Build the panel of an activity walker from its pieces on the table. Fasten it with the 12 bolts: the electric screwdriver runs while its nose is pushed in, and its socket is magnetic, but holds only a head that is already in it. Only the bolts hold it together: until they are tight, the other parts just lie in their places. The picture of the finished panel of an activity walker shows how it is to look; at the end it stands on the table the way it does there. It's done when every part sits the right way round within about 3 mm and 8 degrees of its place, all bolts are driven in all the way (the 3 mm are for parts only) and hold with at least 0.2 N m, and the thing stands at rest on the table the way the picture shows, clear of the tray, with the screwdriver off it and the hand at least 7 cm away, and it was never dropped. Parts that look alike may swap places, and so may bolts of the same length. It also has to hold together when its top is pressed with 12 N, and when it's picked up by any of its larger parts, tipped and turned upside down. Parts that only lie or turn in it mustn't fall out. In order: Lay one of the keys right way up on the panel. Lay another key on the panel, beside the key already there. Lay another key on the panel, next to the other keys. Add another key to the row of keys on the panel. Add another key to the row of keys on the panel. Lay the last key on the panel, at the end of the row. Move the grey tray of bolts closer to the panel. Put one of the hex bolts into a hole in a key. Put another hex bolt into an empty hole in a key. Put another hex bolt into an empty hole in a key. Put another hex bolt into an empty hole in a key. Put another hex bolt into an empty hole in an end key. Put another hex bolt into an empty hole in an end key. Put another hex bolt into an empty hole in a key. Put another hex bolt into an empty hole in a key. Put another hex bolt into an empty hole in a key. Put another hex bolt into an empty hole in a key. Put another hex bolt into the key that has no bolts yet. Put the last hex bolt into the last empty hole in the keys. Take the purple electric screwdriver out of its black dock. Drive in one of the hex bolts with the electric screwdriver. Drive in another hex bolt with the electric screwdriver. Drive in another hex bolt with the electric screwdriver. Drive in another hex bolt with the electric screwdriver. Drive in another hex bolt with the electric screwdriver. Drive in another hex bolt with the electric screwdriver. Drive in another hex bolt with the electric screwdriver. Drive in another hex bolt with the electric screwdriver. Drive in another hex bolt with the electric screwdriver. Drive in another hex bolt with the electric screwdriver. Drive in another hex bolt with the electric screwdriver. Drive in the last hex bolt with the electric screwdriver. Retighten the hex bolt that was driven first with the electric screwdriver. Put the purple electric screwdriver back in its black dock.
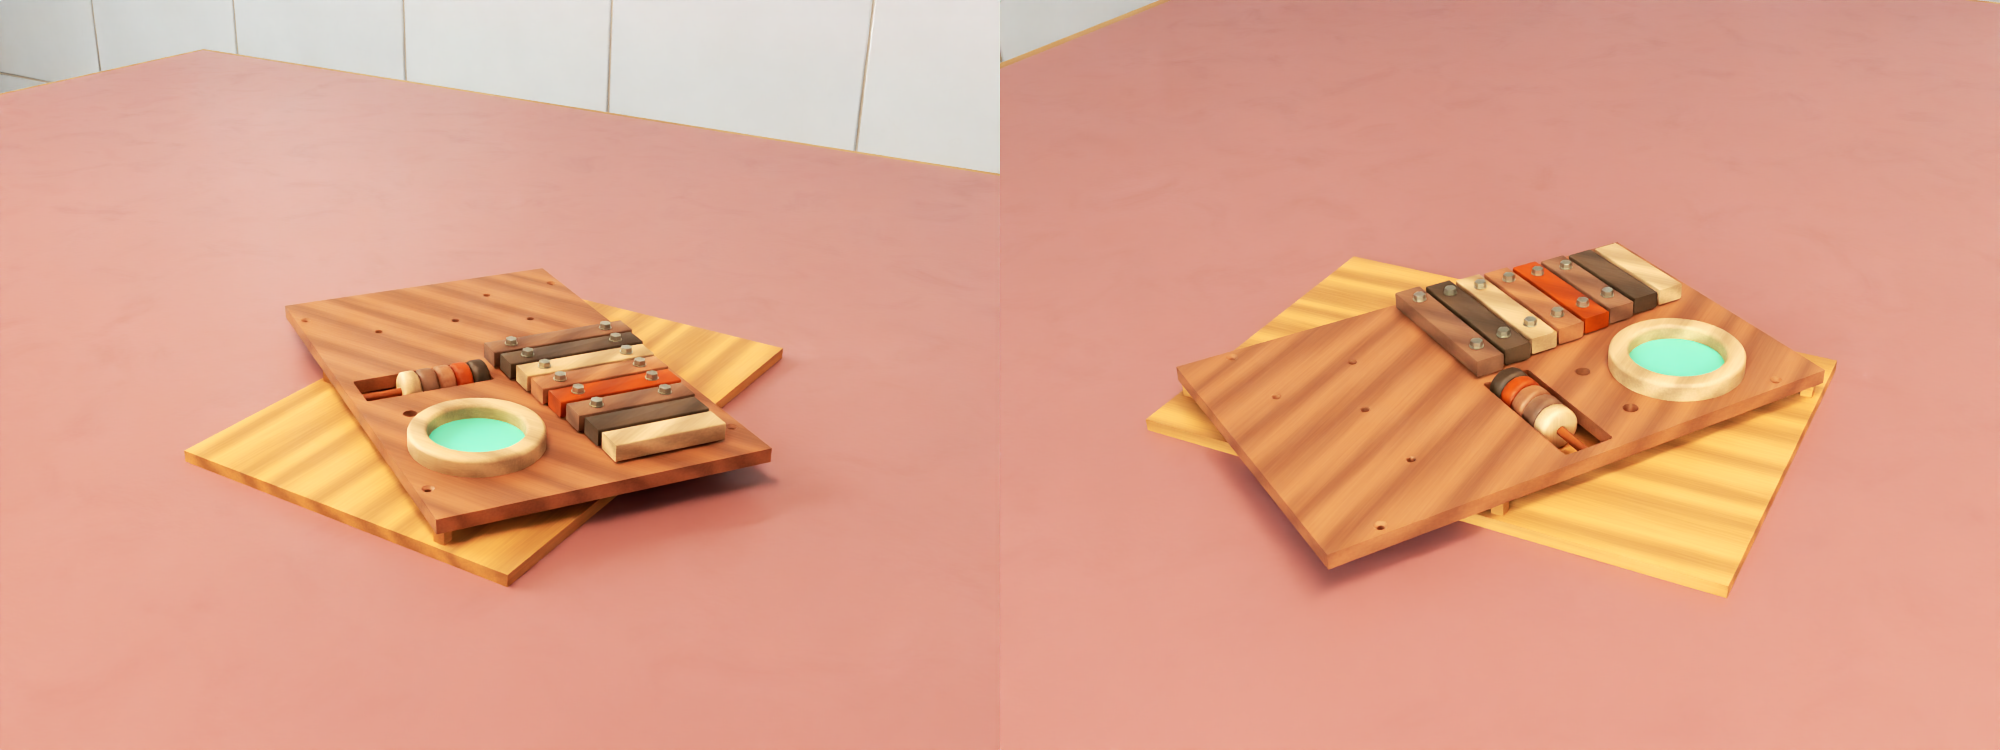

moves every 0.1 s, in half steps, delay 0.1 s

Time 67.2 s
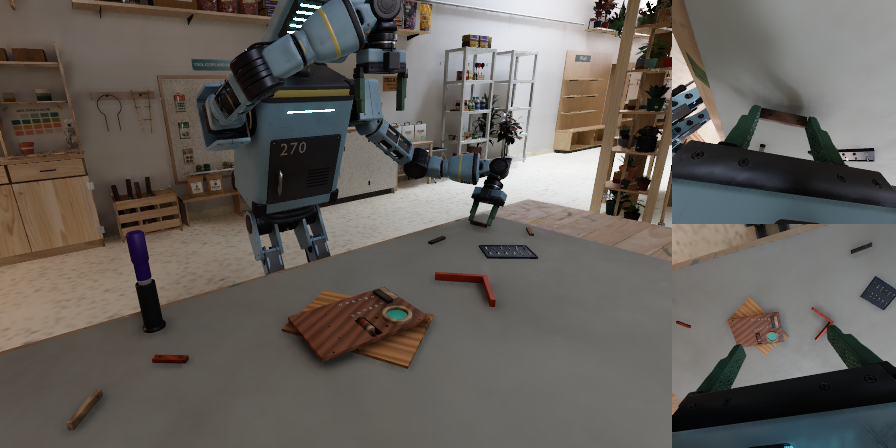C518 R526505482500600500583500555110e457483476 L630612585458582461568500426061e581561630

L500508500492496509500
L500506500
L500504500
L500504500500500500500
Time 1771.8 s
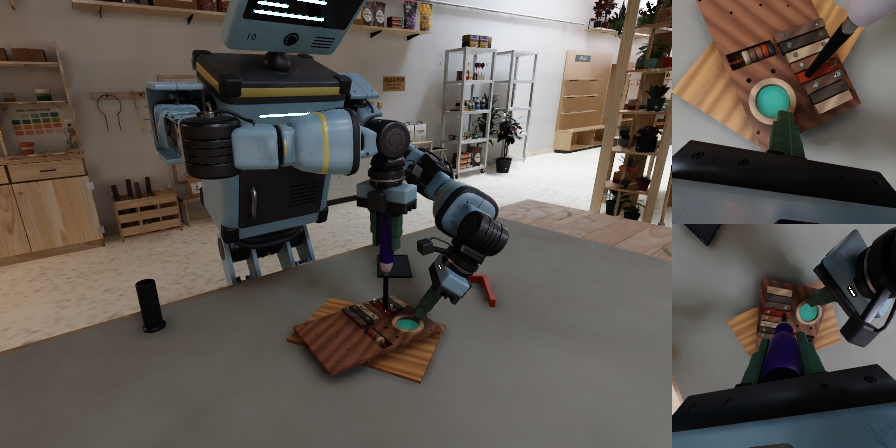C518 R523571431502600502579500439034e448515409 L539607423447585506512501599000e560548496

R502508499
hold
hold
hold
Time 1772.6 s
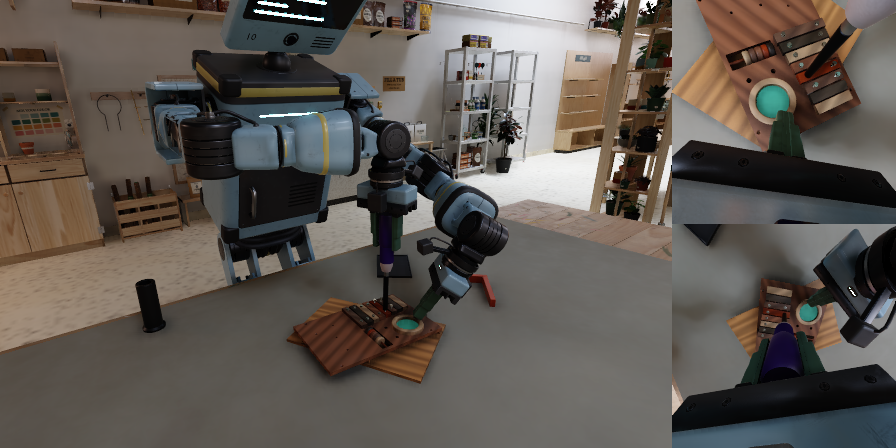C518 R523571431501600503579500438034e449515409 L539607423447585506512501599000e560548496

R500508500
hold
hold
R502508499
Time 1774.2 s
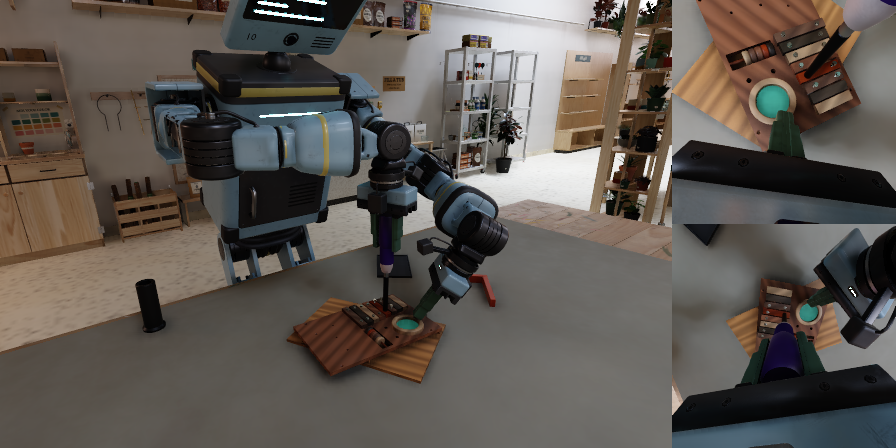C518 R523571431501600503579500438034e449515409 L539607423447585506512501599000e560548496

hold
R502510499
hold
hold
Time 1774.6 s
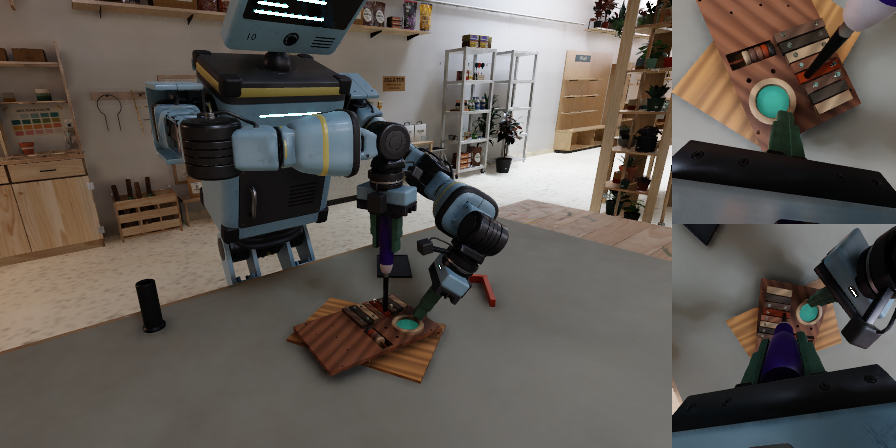C518 R523572431501600502579500438034e449515409 L539607423447585506512501599000e560548496

hold
hold
hold
R502508499
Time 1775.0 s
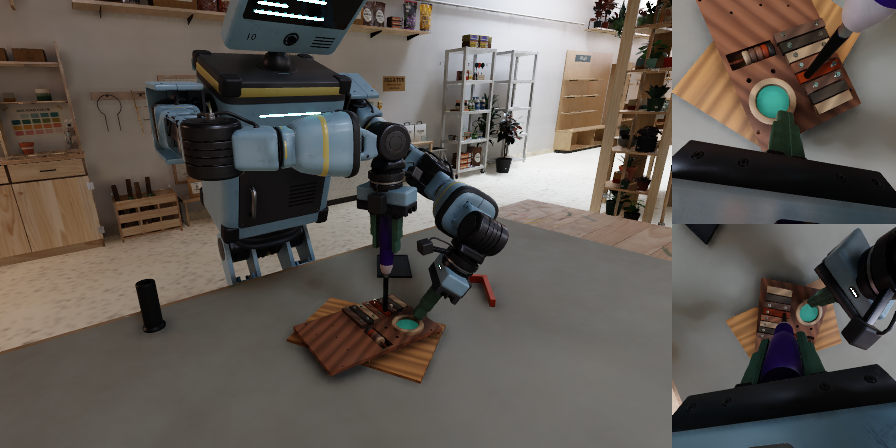C518 R523572431501600502579500439034e448515409 L539607423447585506512501599000e560548496

hold
hold
hold
R502506499
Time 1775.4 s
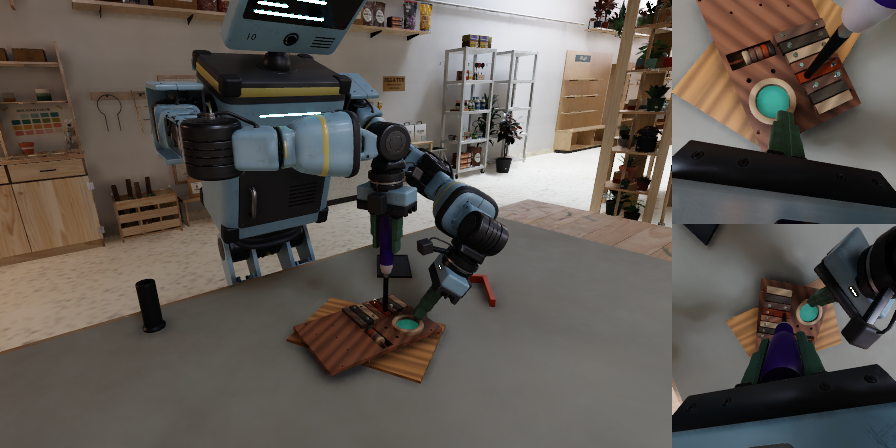C518 R523572431501600502579500438034e449515409 L539607423447585506512501599000e560548496

R502502499
R502500499
R500500500
R500500500
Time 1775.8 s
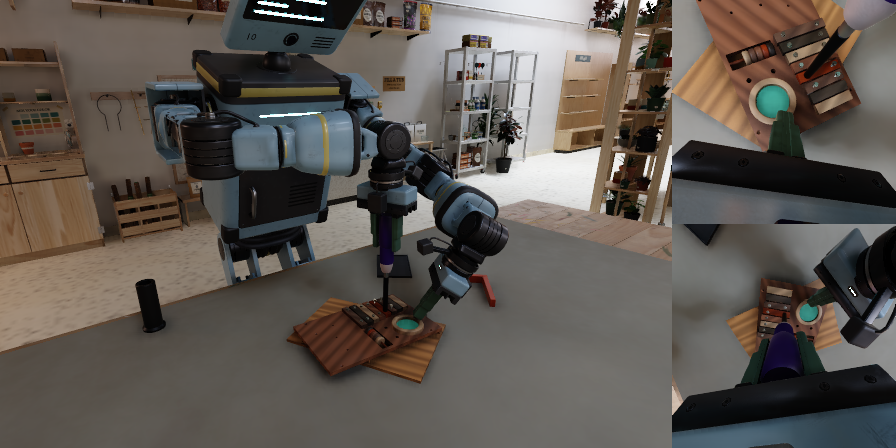C518 R523571431501600502579500438034e448515409 L539607423447584506512501599000e560548496

hold
hold
hold
hold
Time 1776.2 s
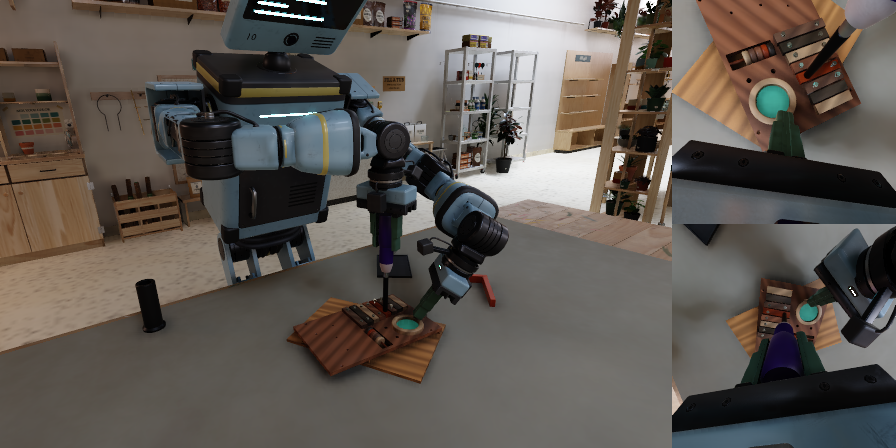C518 R523571431502600502579500439034e448515409 L539607423447584506512501599000e560548496

hold
hold
hold
hold
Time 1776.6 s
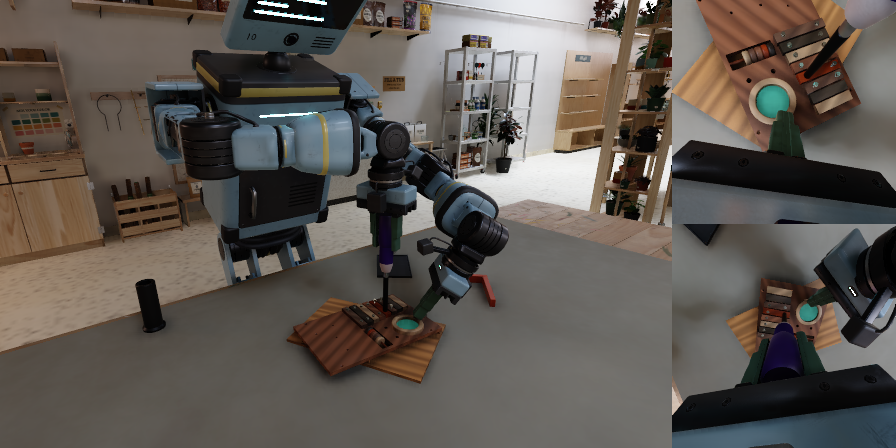C518 R523571431502600502579500438034e448515409 L539607423447584506512501599000e560548496

hold
hold
hold
hold
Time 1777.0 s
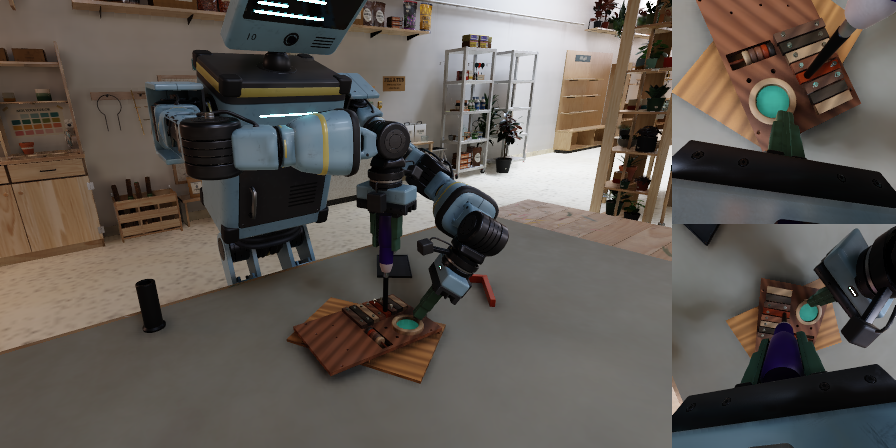C518 R523571431502600502579500438034e448515409 L539607423447584506512501599000e560548496

hold
hold
hold
hold
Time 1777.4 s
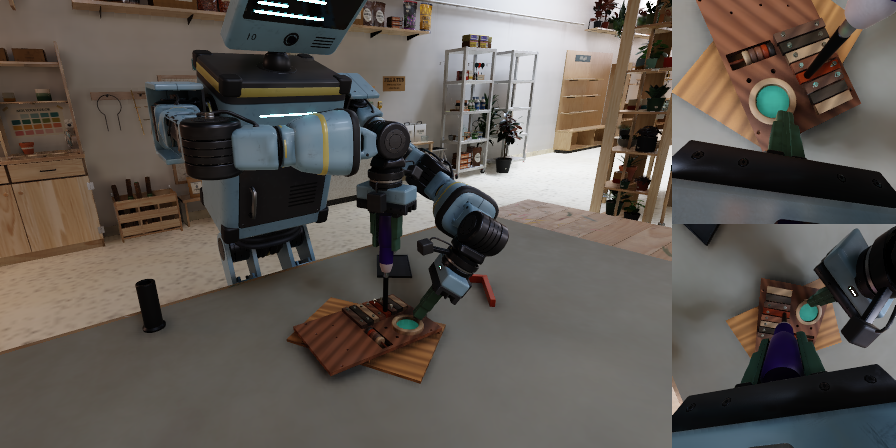C518 R523571431502600502579500438034e448515409 L539607423447584506512501599000e560548496

hold
hold
hold
hold
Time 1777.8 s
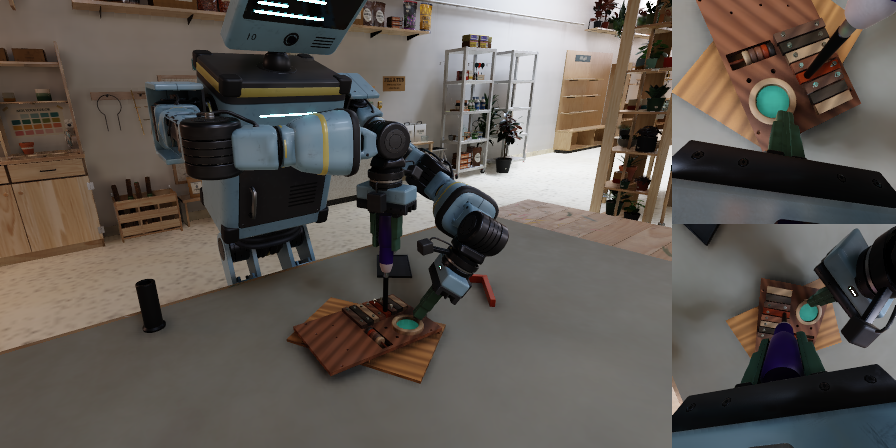C518 R523571431502600502579500438034e448515409 L539607423447584506512501599000e560548496

hold
hold
hold
hold
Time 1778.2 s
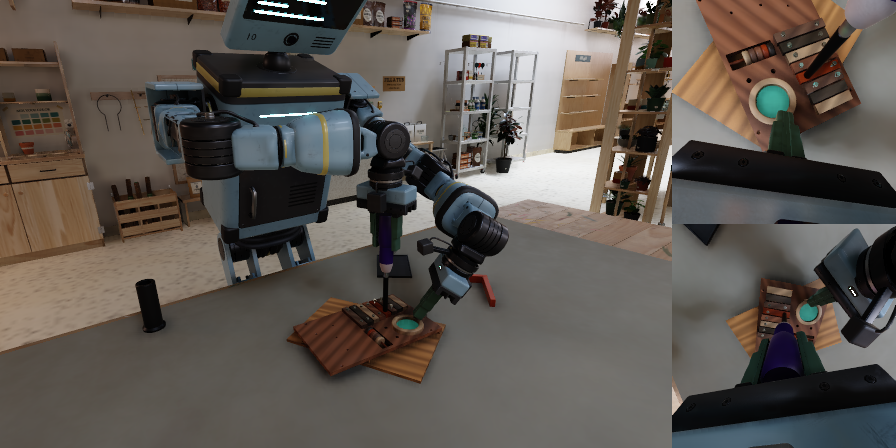C518 R523571431502600502579500438034e448515409 L539607423447584506512501599000e560548496

hold
hold
hold
hold
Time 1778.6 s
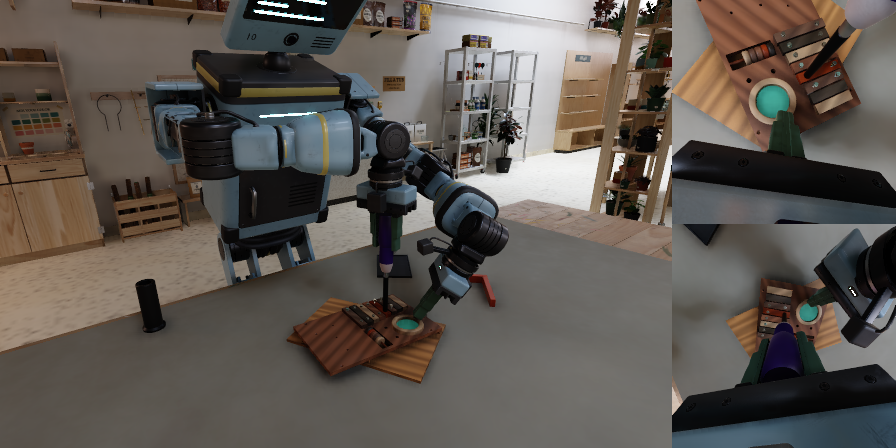C518 R523571431502600502579500438034e448515409 L539607423447584506512501599000e560548496

hold
hold
hold
hold
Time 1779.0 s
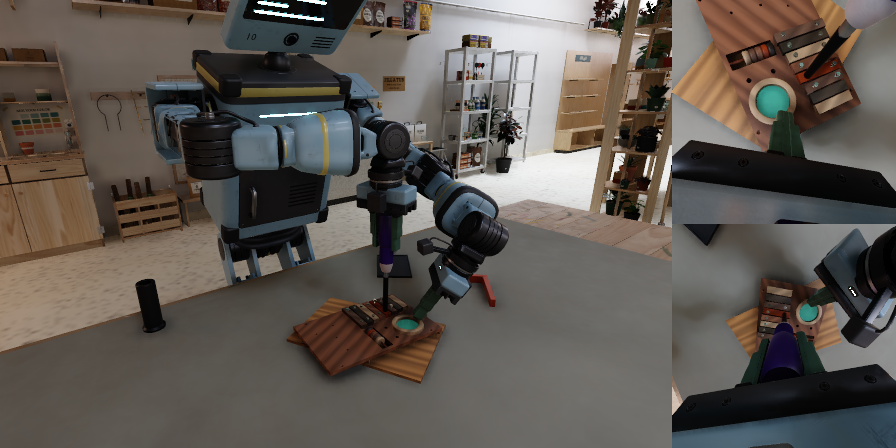C518 R523571431502600502579500438034e448515409 L539607423447584506512501599000e560548496

hold
hold
hold
hold
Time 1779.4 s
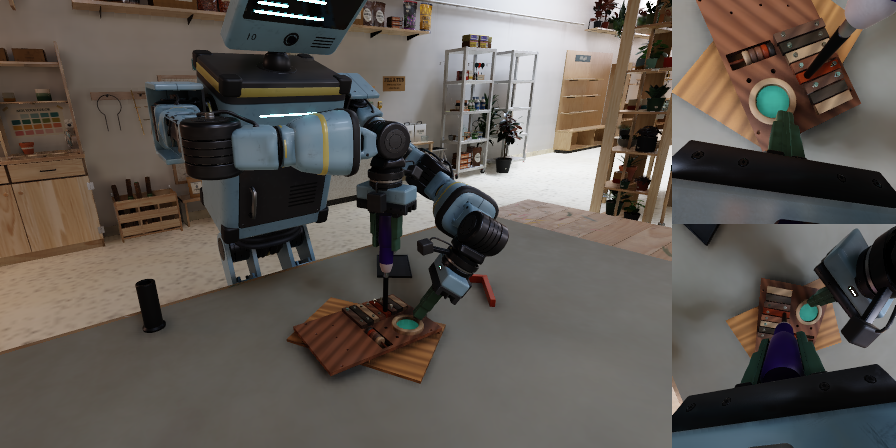C518 R523571431502600502579500438034e448515409 L539607423447584506512501599000e560548496

hold
hold
hold
hold
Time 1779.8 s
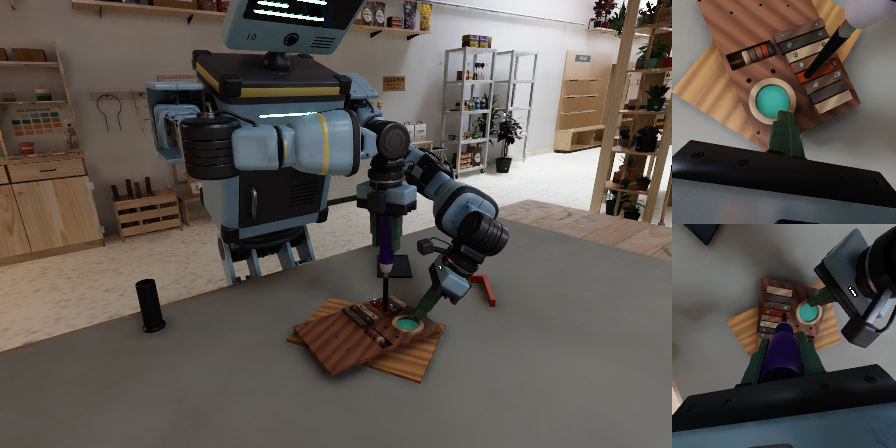C518 R523571431502600502579500438034e448515409 L539607423447584506512501599000e560548496

hold
hold
hold
hold
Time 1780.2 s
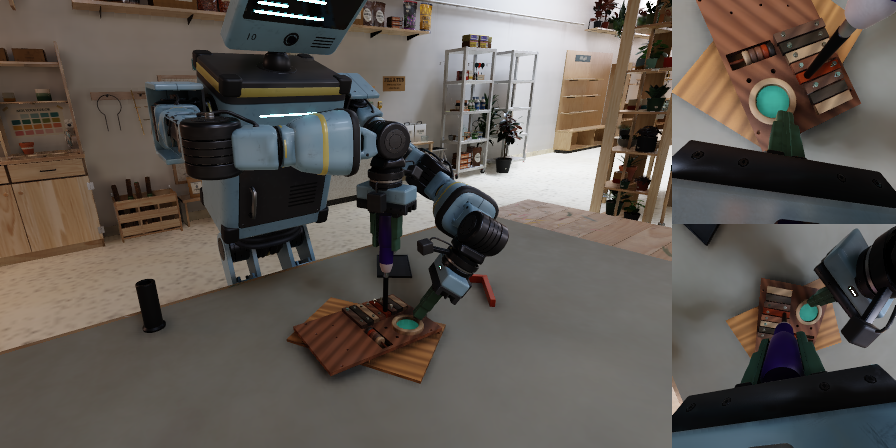C518 R523571431502600502579500438034e448515409 L539607423447584506512501599000e560548496

hold
hold
hold
hold
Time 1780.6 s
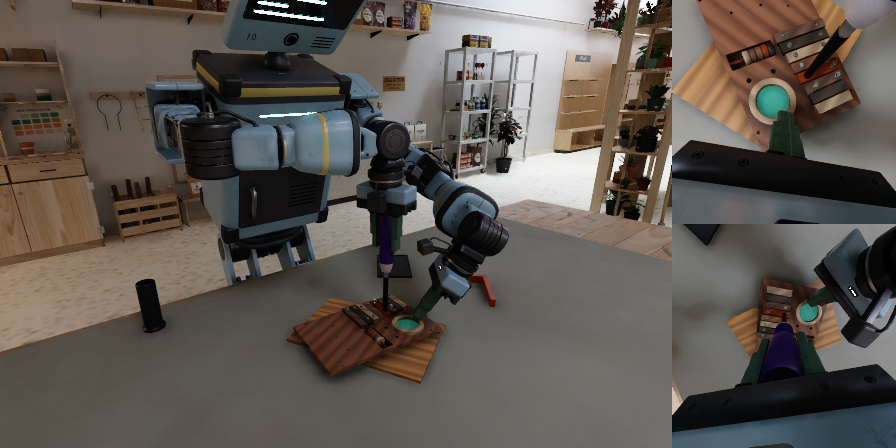C518 R523571431502600502579500438034e448515409 L539607423447584506512501599000e560548496

hold
hold
R502500499
R502498499
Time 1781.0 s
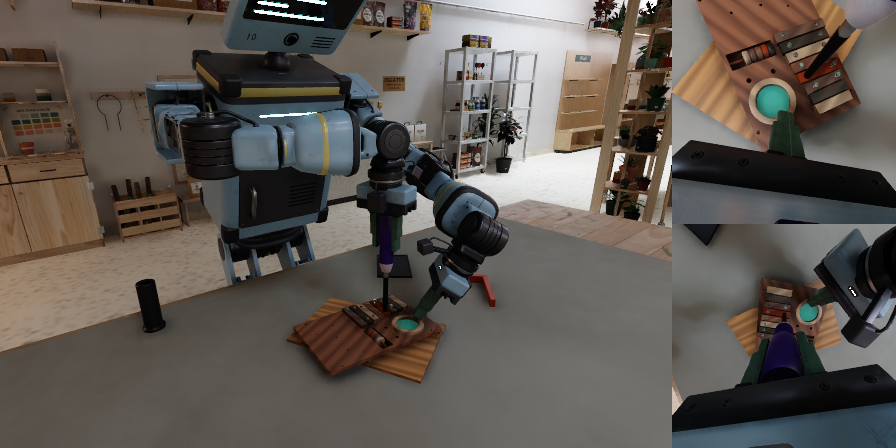C518 R523571431502600502579500438034e448515409 L539607423447584506512501599000e560548496

R502496499
R502492499
R502490499
R502488499
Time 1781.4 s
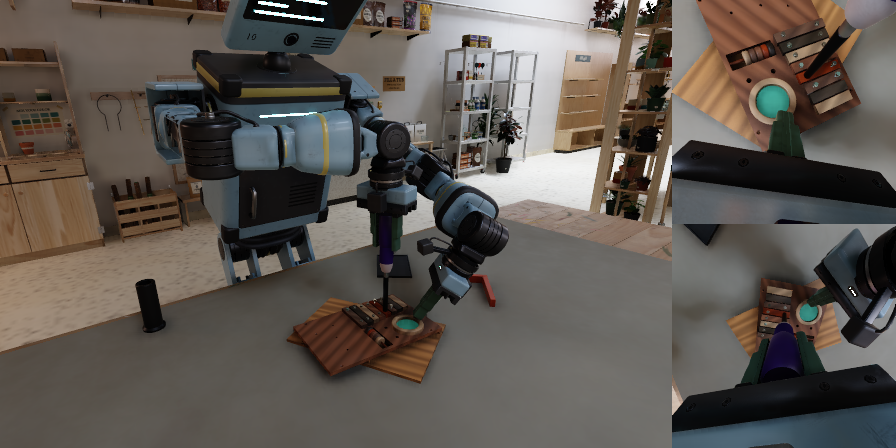C518 R523571431501600502579500438034e448515409 L539607423447584506512501599000e560548496

R500492500501504502500
R497494502501510502500
R494496505500518500500
R490498510500532500500
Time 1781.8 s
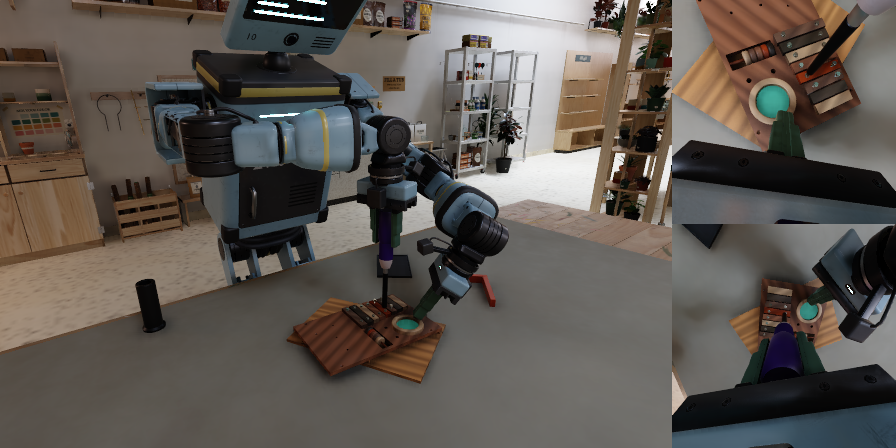C518 R523569432501600503575501434034e448514409 L539607423447584506512501599000e560548496

R486498514500542500500
R484498515500546500500
R484496515500546500500
R484498515500544500500
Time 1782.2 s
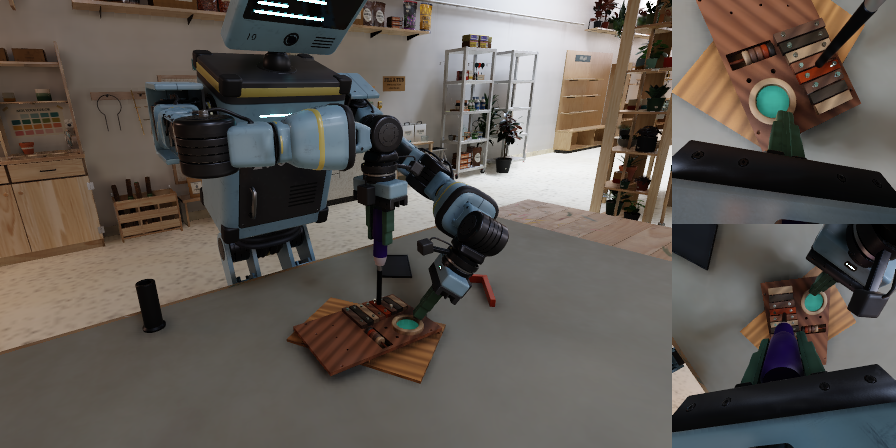C518 R520568435502600502551500414034e446514407 L539607423447584506512501599000e560548496

R487498513500538500500
R492498509501526502500
R495498504501514502500
R498500501500506500500
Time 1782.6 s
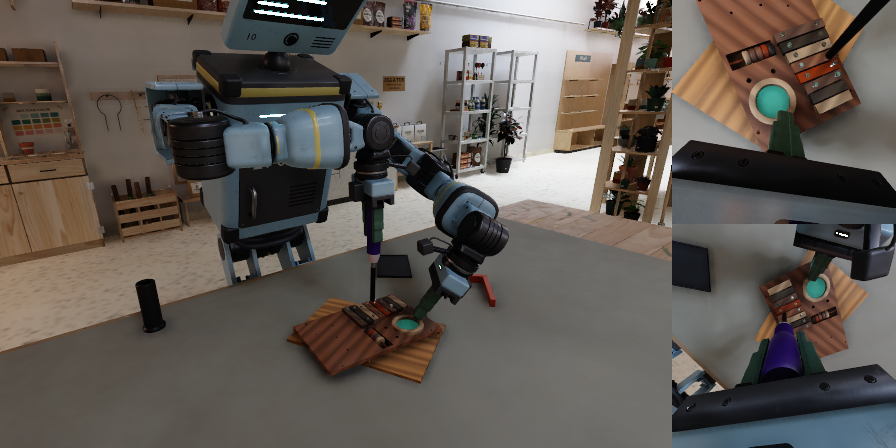C518 R517568437502600501530500405034e445514407 L539607423447584506512501599000e560548496

hold
hold
hold
hold
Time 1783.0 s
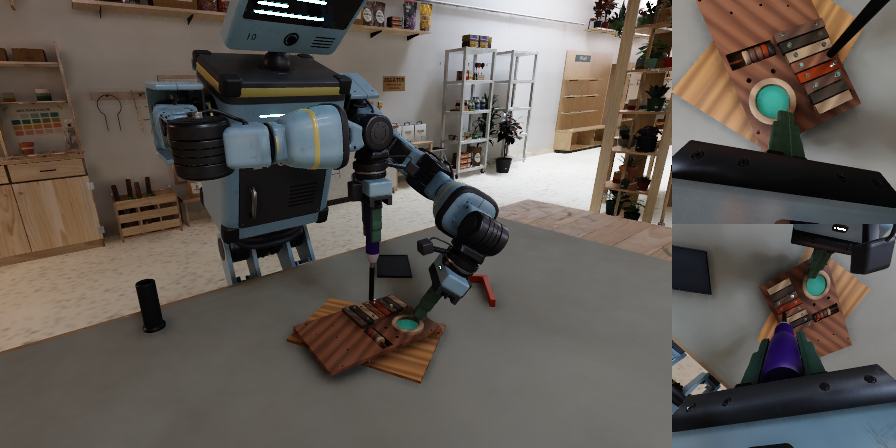C518 R517568437502600501527500404034e445514407 L539607423447584506512501599000e560548496

hold
hold
hold
hold
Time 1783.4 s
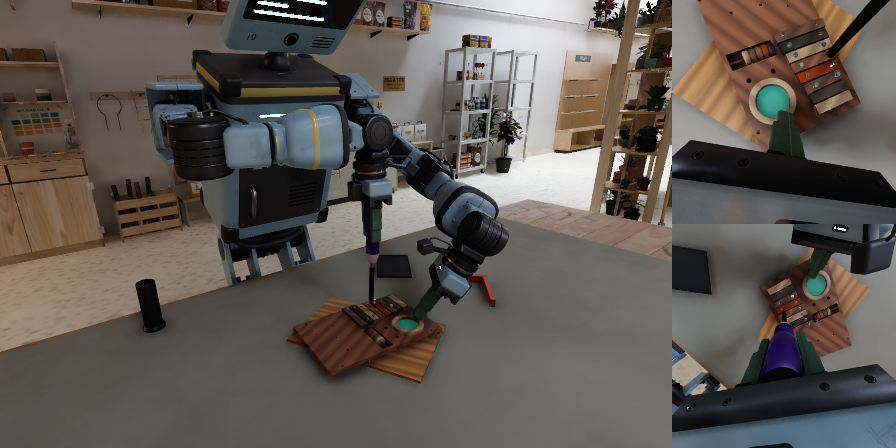C518 R517568437502600501527500404034e445514407 L539607423447584506512501599000e560548496

hold
hold
hold
hold
